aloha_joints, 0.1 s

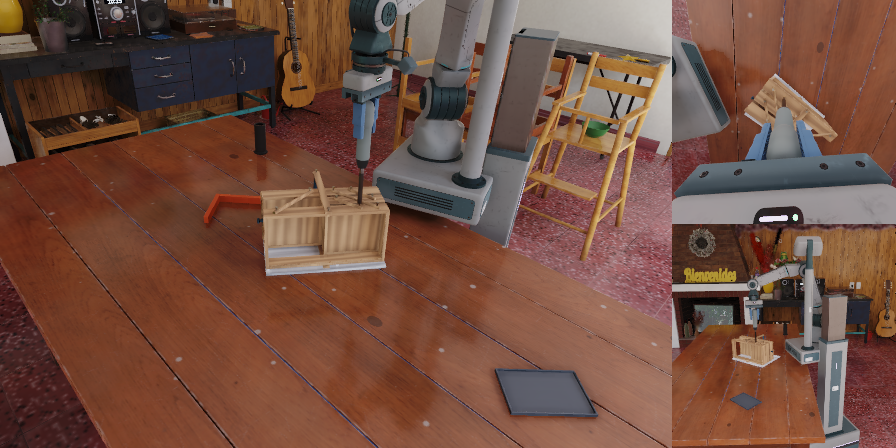R joints -120 18 -44 98 13 70 82, 103 462 337, 0 -1 -100, 15 99 -1, 35. Torso joints 505. Base. Camera -252 1337 679, 36 -77 -52, -89 -45 4
[-2.093, 0.309, -0.765, 1.712, 0.229, 1.223, 1.425, 0.31, 0.505, 0.000, 0.000, 0.000]

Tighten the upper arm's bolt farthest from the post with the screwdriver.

[-2.089, 0.315, -0.763, 1.707, 0.231, 1.214, 1.422, 0.00, 0.505, 0.000, 0.000, 0.000]
